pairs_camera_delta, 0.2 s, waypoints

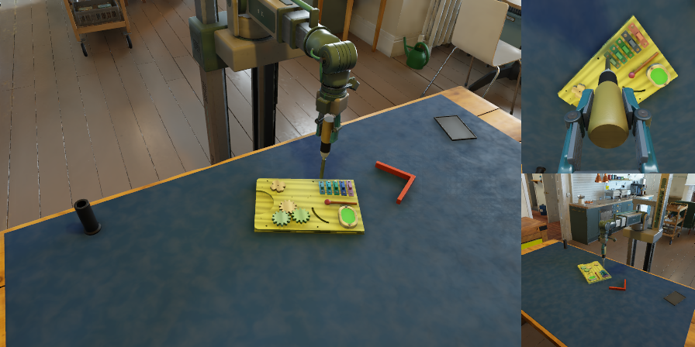R 187 -112 1092, 0 74 67, 72 46 -51, 34. Base. Camera 872, 0 -74 -67

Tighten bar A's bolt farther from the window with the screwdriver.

position x=+1 y=+6 z=+5 rotation rx=+0.4 ry=+0.0 rz=+0.0 grip=-10 | base forward=+0 left=+0 turn_left=+0.0
